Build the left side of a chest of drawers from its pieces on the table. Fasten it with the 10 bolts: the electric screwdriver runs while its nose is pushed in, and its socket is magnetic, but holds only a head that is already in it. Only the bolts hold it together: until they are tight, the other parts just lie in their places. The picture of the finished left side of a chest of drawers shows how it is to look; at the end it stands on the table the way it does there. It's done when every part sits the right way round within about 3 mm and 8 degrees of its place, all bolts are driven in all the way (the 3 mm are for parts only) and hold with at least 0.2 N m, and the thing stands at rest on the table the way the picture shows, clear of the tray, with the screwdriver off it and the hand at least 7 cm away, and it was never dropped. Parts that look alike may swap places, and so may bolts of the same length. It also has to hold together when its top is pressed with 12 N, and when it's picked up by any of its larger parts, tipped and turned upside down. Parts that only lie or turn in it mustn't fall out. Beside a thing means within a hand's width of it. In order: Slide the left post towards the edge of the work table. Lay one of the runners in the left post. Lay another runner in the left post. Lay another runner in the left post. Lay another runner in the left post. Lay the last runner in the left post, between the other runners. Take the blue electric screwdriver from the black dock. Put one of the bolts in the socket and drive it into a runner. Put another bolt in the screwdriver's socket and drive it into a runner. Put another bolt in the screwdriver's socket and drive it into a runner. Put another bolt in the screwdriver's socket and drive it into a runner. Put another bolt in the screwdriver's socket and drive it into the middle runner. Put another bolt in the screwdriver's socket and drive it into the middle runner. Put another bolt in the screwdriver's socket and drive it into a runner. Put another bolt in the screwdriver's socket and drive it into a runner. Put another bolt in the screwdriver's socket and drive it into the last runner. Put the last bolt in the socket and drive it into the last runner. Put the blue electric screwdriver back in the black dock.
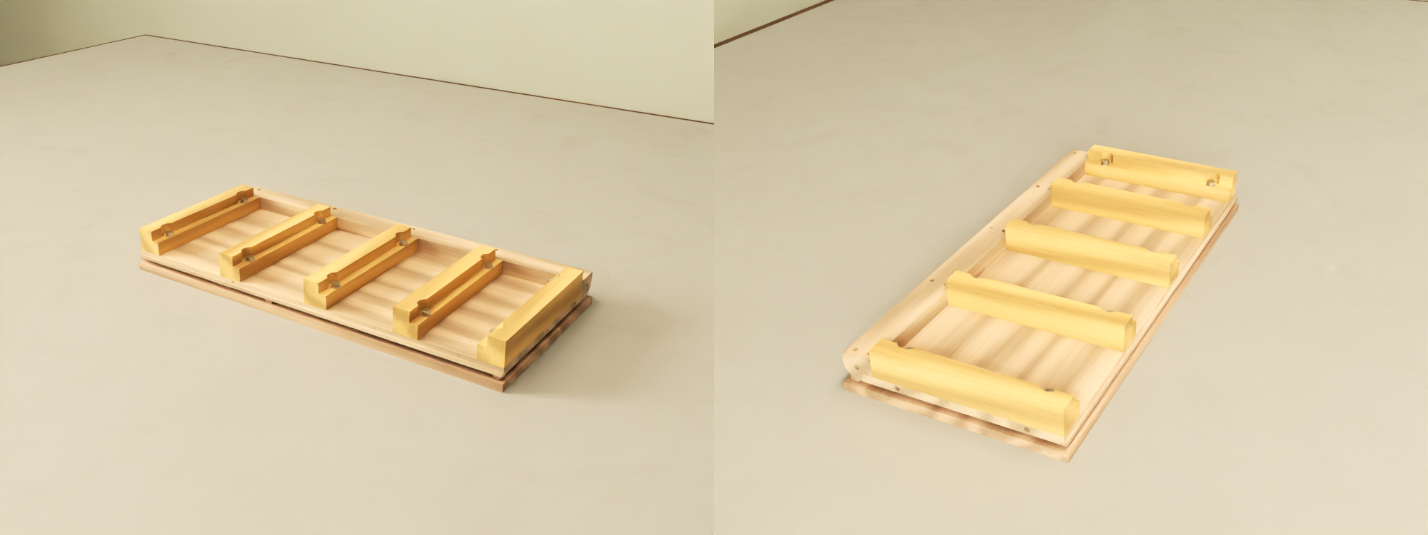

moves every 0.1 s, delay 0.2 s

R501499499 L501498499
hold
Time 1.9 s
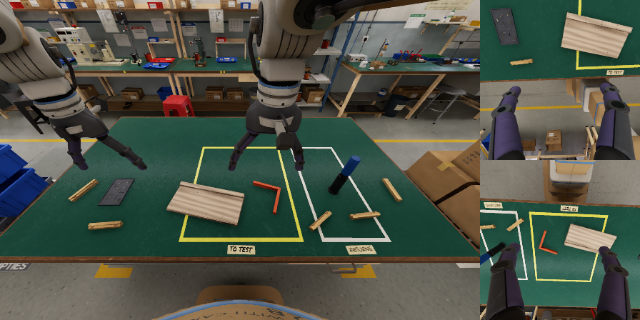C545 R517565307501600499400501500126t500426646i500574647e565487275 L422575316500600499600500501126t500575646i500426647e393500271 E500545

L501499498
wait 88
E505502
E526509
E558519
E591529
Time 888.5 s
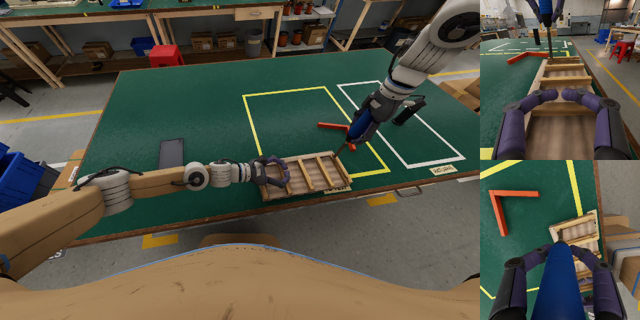C558 R591594330500600501482501402024t500480646i500521646e614507282 L544620313596523518519499402003t500510630i500490631e427588280 E500557

R499505499
R499506499
R499506498t500526487 L499499499
hold
R500502499
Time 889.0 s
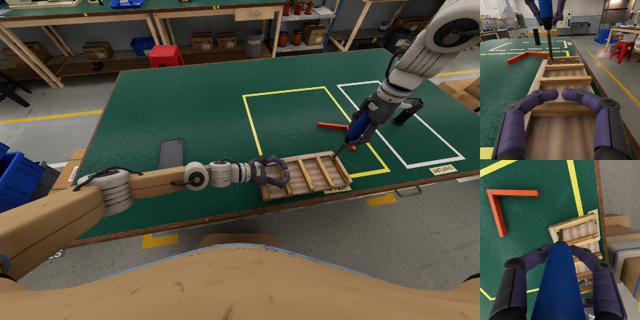C558 R591596330500600501483501402024t500481646i500521646e614508283 L545620313596523518519499402003t500510630i500490631e427588280 E500557

hold
R499503498
R499503498
hold
hold
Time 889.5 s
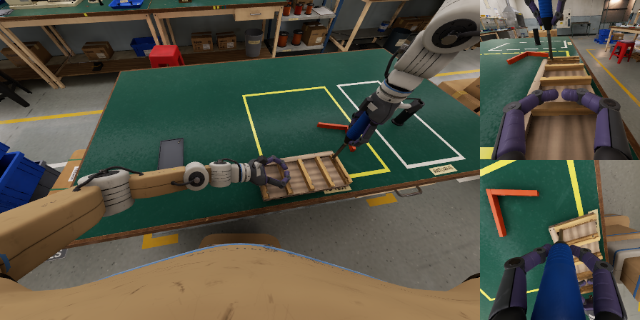C558 R591596330500600501483501402024t500480646i500521646e614508283 L545620313596523518519499402003t500510630i500490631e427588280 E500557

R500503498
hold
hold
hold
R499503498
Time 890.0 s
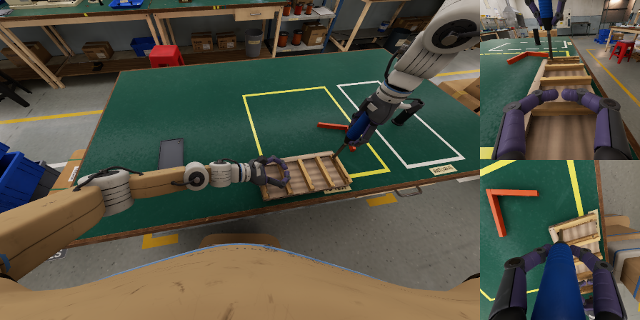C558 R591596330500600501483501402024t500481646i500521646e614508283 L545620313596523518519499402003t500510630i500490631e427588280 E500557

hold
hold
R500503499
hold
hold
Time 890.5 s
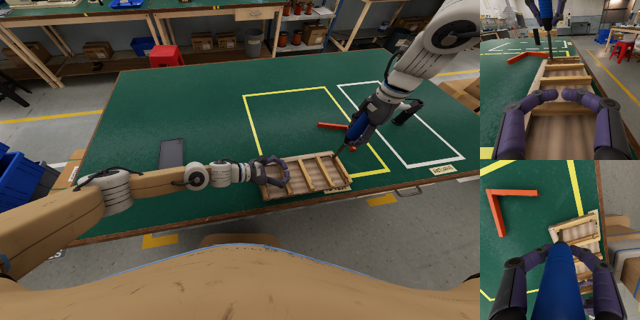C558 R591597330500600501483501402024t500481646i500521646e614508283 L545620313596523518519499402003t500510630i500490631e427588280 E500557

R499503498
hold
R500503498
hold
hold
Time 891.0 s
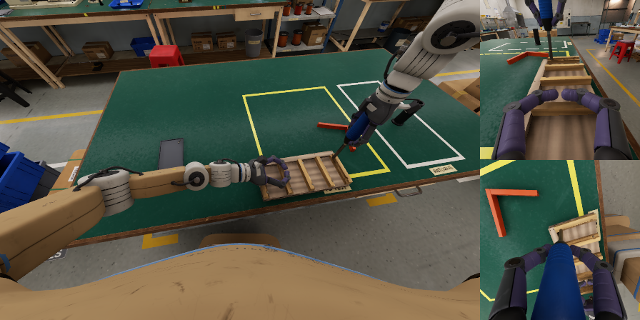C558 R591597330500600501483501402024t500481646i500521646e614509283 L545620313596523518519499402003t500510630i500490631e427588280 E500557

hold
hold
R499503498
hold
hold
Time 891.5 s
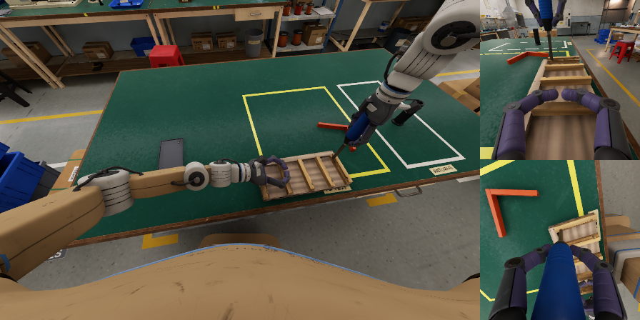C558 R591597330500600501483501402024t500480646i500521646e614509283 L545620313596523518519499402003t500510630i500490631e427588280 E500557

R500503499
hold
hold
R500503498
hold
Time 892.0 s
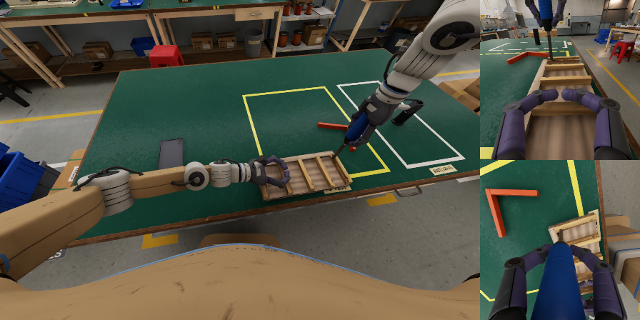C558 R591597330500600501483501402024t500481646i500521646e614509283 L545620313596523518519499402003t500510630i500490631e427588280 E500557

hold
hold
R499503498
hold
hold
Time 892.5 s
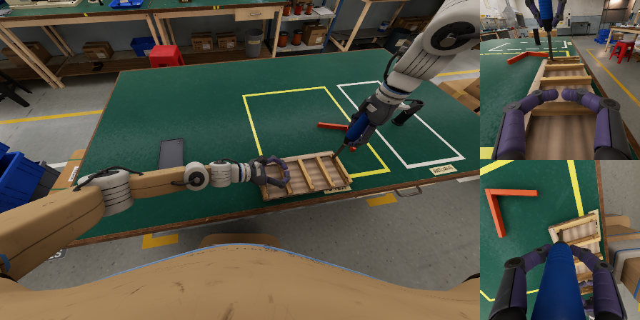C558 R591597330500600501483501402024t500480646i500521646e614509283 L545620313596523518519499402003t500510630i500490631e427588280 E500557

R500503499
hold
hold
R499503498
hold
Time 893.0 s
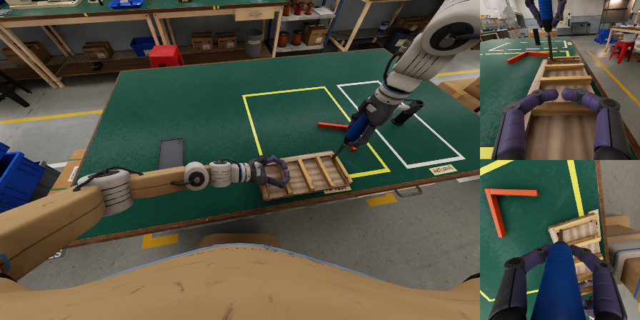C558 R591597330500600501483501402024t500481646i500521646e614509283 L545620313596523518519499402003t500510630i500490631e427588280 E500557

hold
hold
R500503498
hold
hold
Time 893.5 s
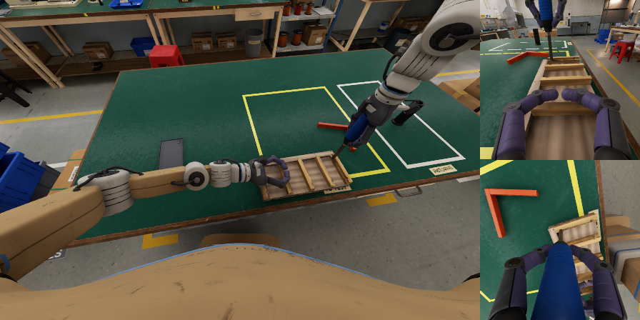C558 R591598330500600501482501402024t500480646i500521646e614509283 L545620313596523518519499402003t500510630i500490631e427588280 E500557

hold
hold
R499503499
hold
hold
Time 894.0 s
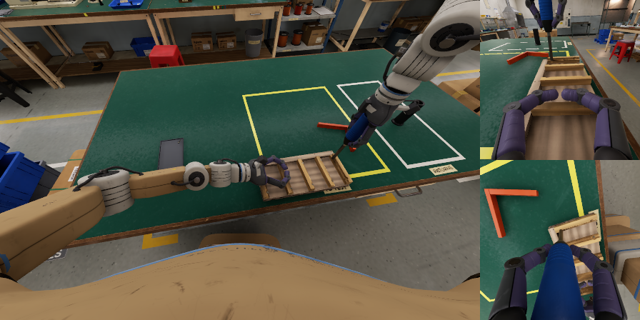C558 R591598330500600501482501402024t500481646i500521646e614509283 L545620313596523518519499402003t500510630i500490631e427588280 E500557

R500503498
hold
hold
hold
hold
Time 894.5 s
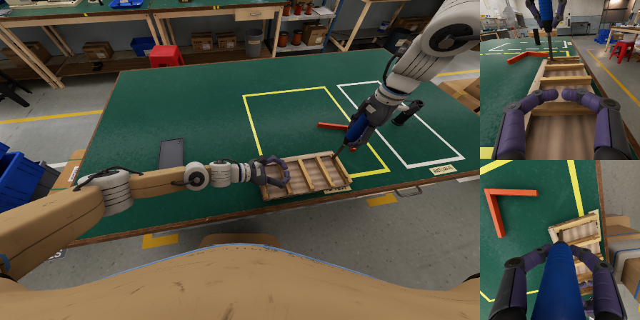C558 R591598330500600501483501401024t500480646i500521646e614509283 L545620313596523518519499402003t500510630i500490631e427588280 E500557

hold
hold
hold
Re513544507
hold
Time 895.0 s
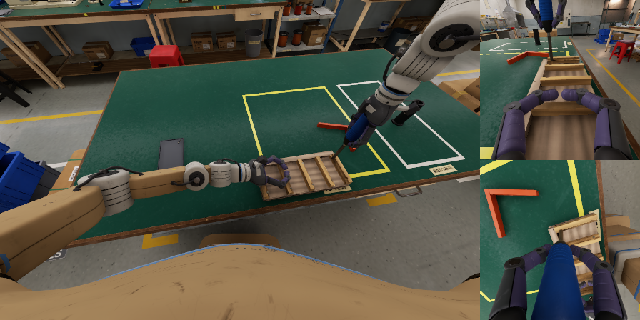C558 R591598330500600501483501402024t500480646i500521646e614509283 L545620313596523518519499402003t500510630i500490631e427588280 E500557

Rt500527486i500461478
hold
hold
hold
hold
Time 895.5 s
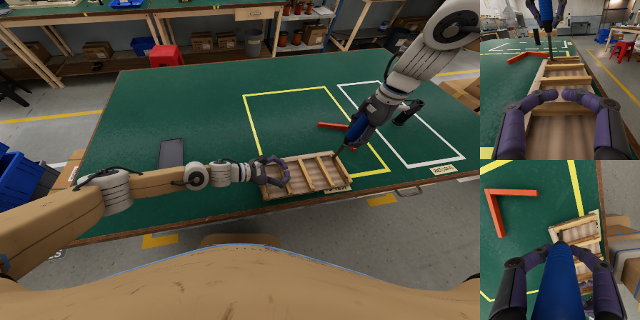C558 R591597330500600502482501402024t500480646i500521646e618519284 L545620313596523518519499402003t500510630i500490631e427588280 E500557

hold
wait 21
R497502498501500498500 L498497499
R494502498501500494500 L495495499
R488503497502500490500 L487493500500501502500e488491506
R483503496502500487500 L478491502500501504500
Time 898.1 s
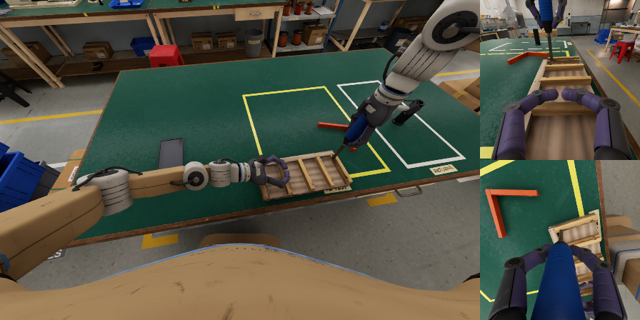C558 R590597330503600502482503402024t500481646i500521646e616519285 L544619313596523518519499402003t500510630i500490631e426588280 E500557

R481503496503500485500 L467492503499501506500
R481504495503500484500 L458493505499502508500
R482504495503499485500 L453494507499503510500e464473509
R485504496503499488500 L451494510498503511500
R490501497502500492500e471493507 L450495511498504512500
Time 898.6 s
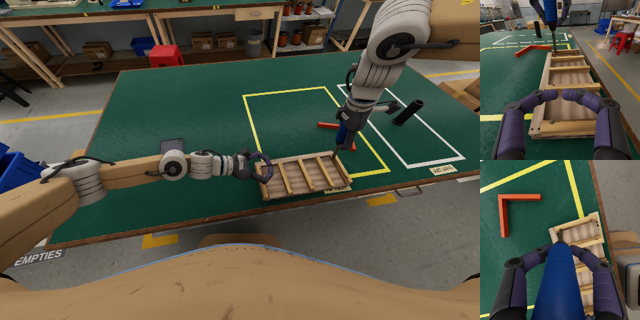C558 R582598328531595507485512402024t500480646i500521646e599512293 L525616316592535515516501401003t500510630i500490631e410579284 E500557

R495497497501500496500 L450496511498504512500
R498493498e491491499 L450497509498505514500
R499490498 L451496506499506516500
R501487498500500502500e499487494 L450495504500509520500
R504485499499500504500e503484491 L448495504500512525500
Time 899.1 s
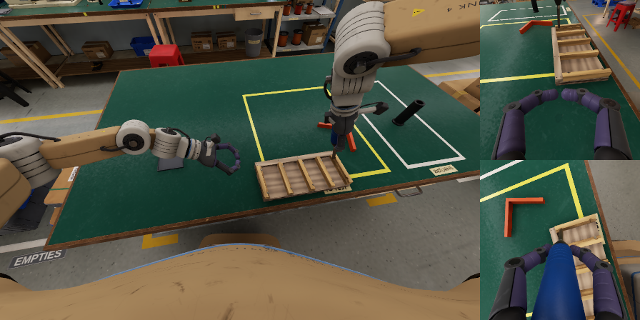C558 R579597327538592509486515402024t500480646i500521646e590508294 L498615321582557508509501400003t500510630i500490631e395562285 E500557

R504484500 L449496503501514530500
R502486500500500502500e499488494 L449497501503517533500e519450521
R498488499500500502500e494487495 L450497500505519534500
R492486497500500502500e491486494 L450495501507521535500t500501500
R484486494500500503500 L454497506510525532500
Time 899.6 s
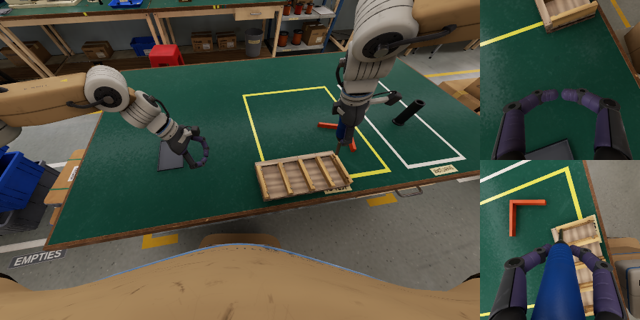C558 R580590328534594508486514402024t500480646i500521646e591500289 L470615322542591495480504402004t500510630i500490631e398538292 E500557

R477488492499500505500 L459501513511529527500i500499500e531470511
R471490491498500506500 L467504523510534519500t500501500
R467493489498500507500 L474507533508538512500t500502500i500498500
R465495489499500507500 L479511540507542508500
R465495490499500508500e490499500 L482511544507543505500i500498500e521501506
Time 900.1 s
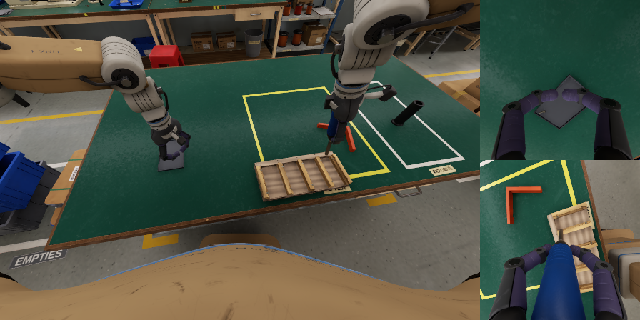C558 R566586324526596506484511402024t500480646i500521646e587496288 L449618332502600503429503429006t500512630i500489631e410527297 E500557

R465496490498500508500 L484510542506540503500
R465496490498500508500 L487508538505535503500
R466495490499500508500 L491505527504526503500e516513505
R466495489499500508500e490502503 L495503518504517502500
R465495489498500507500 L497501509503509501500e507509502
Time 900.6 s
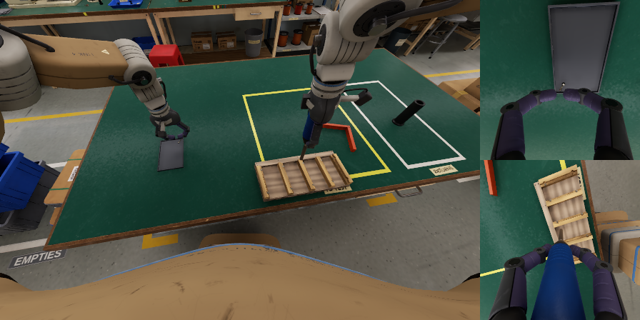C558 R547583319512599504483506402024t500480646i500521646e583495288 L441622352500599510401501489009t500513630i500487631e419528300 E500557

R464495489499500508500e488502505
R465497489499500508500
R466496490498500508500 L501499498500500500500
R465494491499500508500
R466497489499500508500
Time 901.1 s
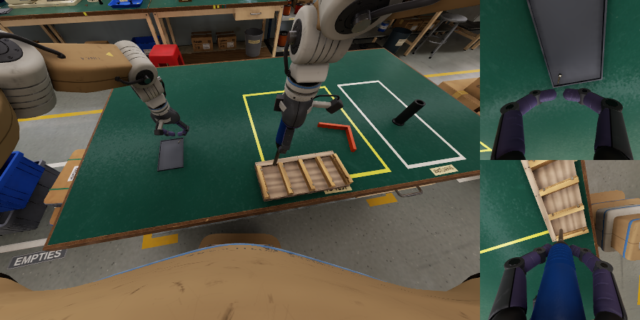C558 R527582314498600502483501401024t500480646i500521646e577496290 L440624355501599513400501497009t500513630i500487631e420531300 E500557

R466498488499500508500
R468498489499500507500
R473499491499500506500
R477502492499500506500
R485508494499500504500
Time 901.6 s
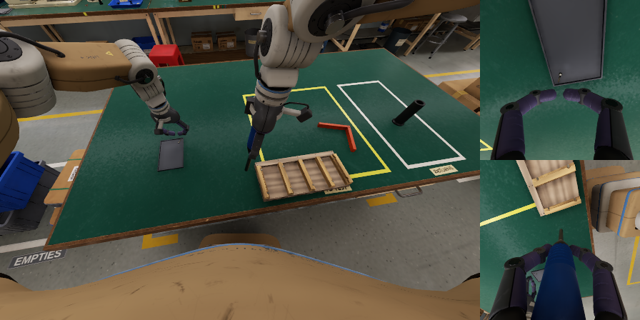C558 R509582309486599500483497402024t500480646i500521646e571500292 L440624355501599512400501497009t500513630i500487631e420531300 E500557

R493513496
R498514498500500501500
R500515498
R501511498
R502506498e499503501
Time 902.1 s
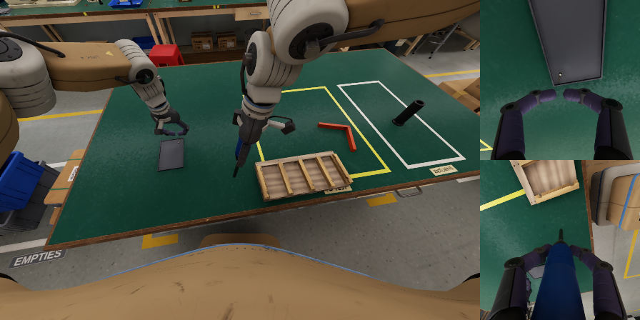C558 R504590307482598498483495402024t500480646i500521646e569505295 L440624355501599512400501497009t500513630i500487631e420531300 E500557

R502502499
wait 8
R501498498
hold
hold
hold
